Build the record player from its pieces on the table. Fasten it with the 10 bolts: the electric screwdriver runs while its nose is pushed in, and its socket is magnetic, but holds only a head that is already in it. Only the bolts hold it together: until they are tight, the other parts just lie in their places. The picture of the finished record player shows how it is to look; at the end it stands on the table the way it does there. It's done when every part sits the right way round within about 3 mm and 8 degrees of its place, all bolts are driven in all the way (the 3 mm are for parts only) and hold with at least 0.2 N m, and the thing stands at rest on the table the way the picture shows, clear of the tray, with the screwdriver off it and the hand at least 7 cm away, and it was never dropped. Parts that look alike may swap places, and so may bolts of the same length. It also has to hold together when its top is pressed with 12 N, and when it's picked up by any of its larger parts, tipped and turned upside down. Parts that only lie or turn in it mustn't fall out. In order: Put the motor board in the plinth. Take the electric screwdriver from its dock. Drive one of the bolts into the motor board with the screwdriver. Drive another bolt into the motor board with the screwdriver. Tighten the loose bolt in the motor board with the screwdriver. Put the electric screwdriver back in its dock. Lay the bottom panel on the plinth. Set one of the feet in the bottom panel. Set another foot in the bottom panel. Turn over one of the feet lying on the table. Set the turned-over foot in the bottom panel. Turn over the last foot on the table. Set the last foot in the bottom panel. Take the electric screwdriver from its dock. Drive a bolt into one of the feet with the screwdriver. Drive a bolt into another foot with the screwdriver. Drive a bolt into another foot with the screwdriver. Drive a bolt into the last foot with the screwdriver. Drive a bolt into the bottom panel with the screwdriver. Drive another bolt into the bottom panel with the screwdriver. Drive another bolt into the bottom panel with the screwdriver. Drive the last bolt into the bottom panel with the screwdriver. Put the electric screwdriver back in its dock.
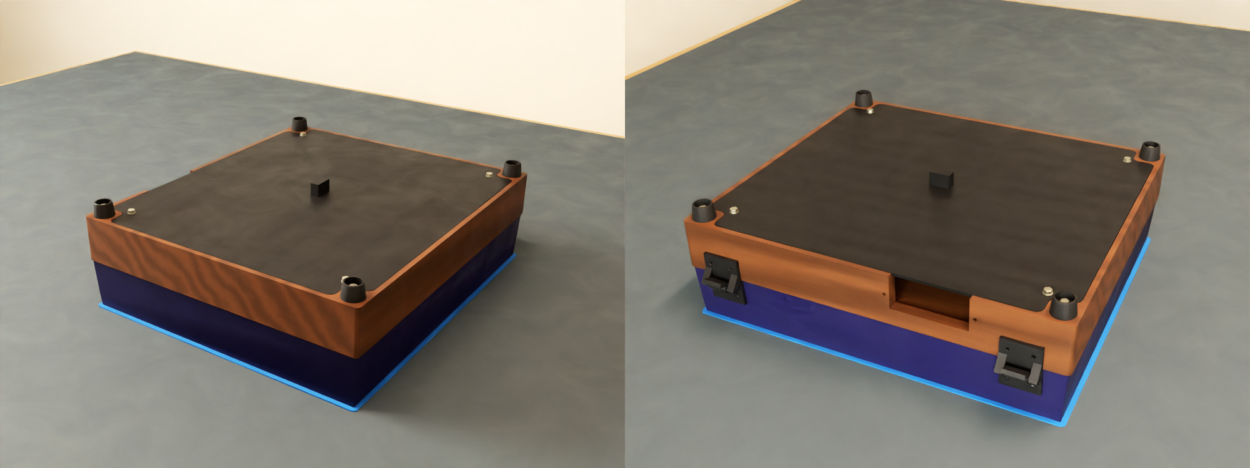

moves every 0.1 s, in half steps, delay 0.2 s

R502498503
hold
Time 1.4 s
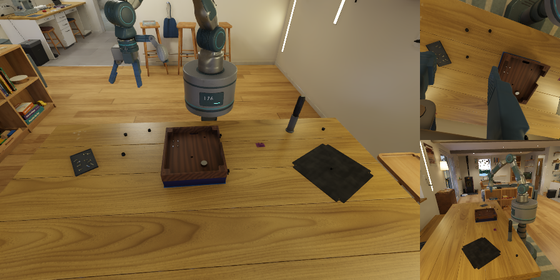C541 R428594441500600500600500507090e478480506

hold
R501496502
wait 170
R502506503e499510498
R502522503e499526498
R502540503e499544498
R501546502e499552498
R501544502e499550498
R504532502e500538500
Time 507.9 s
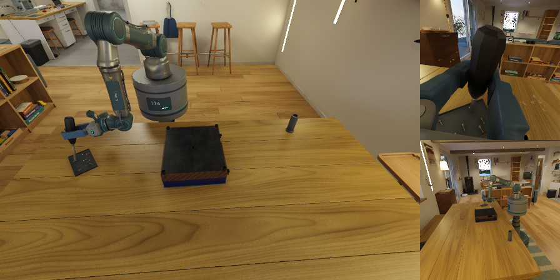C541 R341641420403509478481524595031e408542453

hold
hold
hold
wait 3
R502496503500502500500
R502498503
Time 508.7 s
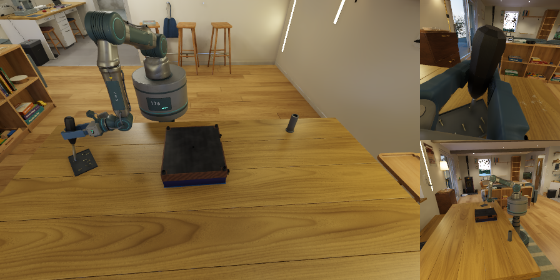C541 R342641420403510478481524595031e408542453

R504498502500504500500
R504498502500508500500
R506498505502514499500
R507496510502522499500
R509498511500528500500
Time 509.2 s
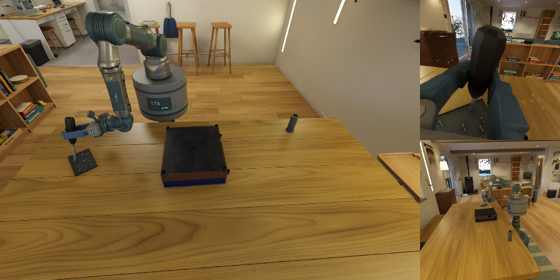C541 R342641420402509482485524596031e410543452

R512498509500532500500
R512498509500532500500
R512496509502532499500
R509498508502532499500
R510498507500532500500
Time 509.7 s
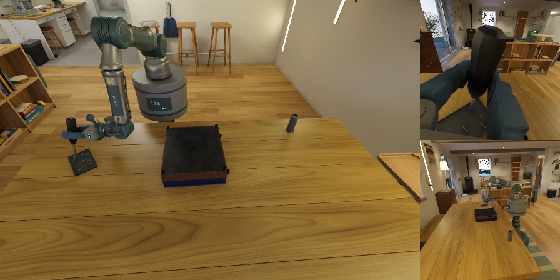C541 R344641422401509506508524597031e413546451

R509496506500530500500
R506496505502530496500
R500496503504530492500
R496496501504528489500
R490496500505526486500
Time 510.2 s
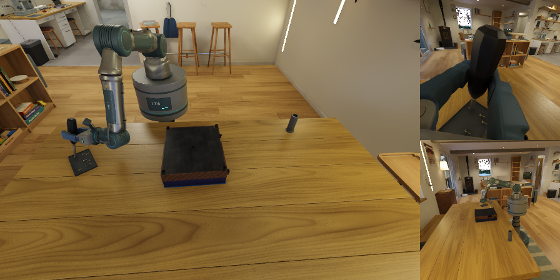C541 R346641423407511536538522590031e412553448

R488496501506526485500
R487498503505528484500
R487500503503528485500
R485500507502524486500
R483498508501518489500
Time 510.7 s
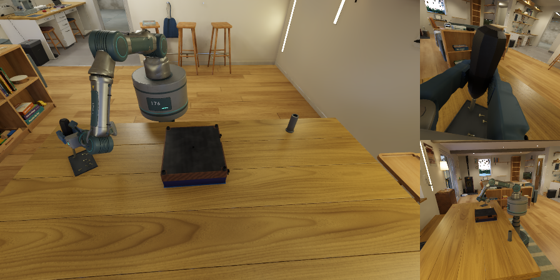C541 R344640422419519556559514580031e407556448

R484498509502512493500
R486498511
R487498510
R489498506
R491498502
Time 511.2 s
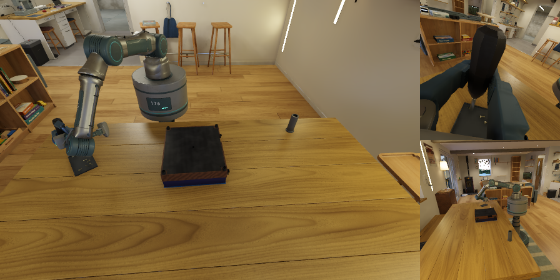C541 R340640423431525567571507570031e401560448

R492498499
R493496498500500500500
hold
R497498502
hold
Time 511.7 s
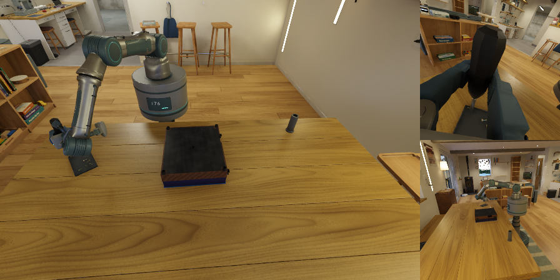C541 R338640423431526568571506570031e400561449

R500498503
hold
hold
hold
hold
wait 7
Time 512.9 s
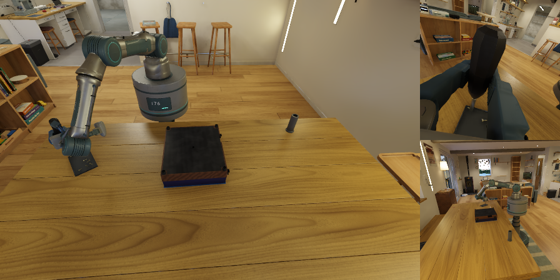C541 R338640423431526568571506570031e400561449

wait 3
R504496502
R507494502
R507490502
R505486504500500500500
R500486507499504496500
R497488512498508491500
R489488519498512484500
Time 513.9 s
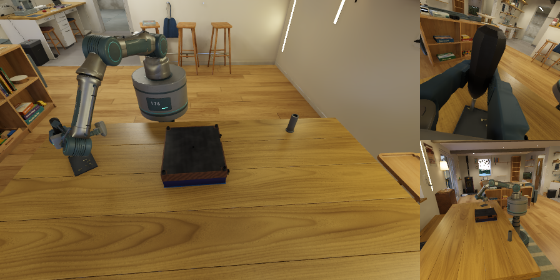C541 R338639423431525568571506570031e401560449

R488488524496516478500
R483490528494520472500
R485492529493522470500
R486494531493524470500
R489496531491524472500
